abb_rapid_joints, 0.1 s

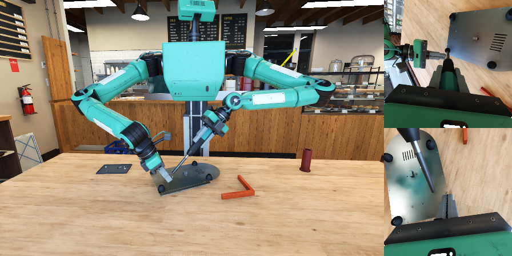R joints 58 34 -84 90 -87 63 113, 529 -66 82, -21 47 -86, 91 41 0, 2. L joints 58 49 -87 129 45 -45 -67, 448 46 198, 29 -63 -72, -32 65 -69, 28. Torso joints 727. Base. Camera 1146 82 431, -97 -9 -24, -9 100 -1
T_ROB_R: MoveAbsJ [58.1,34.2,-84.1,90.1,-87.4,62.9,113.1], vmax, fine, tool0;
T_ROB_R: g_MoveTo 1.6;
T_ROB_L: MoveAbsJ [58.2,48.8,-87.4,129.2,44.9,-44.9,-66.6], vmax, fine, tool0;
T_ROB_L: g_MoveTo 27.5;
Set_torso [726.8];
Set_base [0.0,0.0,0.0];

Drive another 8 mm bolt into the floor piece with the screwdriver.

T_ROB_R: MoveAbsJ [58.2,34.0,-84.2,90.4,-87.6,62.9,113.7], vmax, fine, tool0;
T_ROB_R: g_MoveTo 0.0;
T_ROB_L: MoveAbsJ [58.0,49.9,-87.6,129.3,44.7,-42.9,-68.4], vmax, fine, tool0;
T_ROB_L: g_MoveTo 0.0;
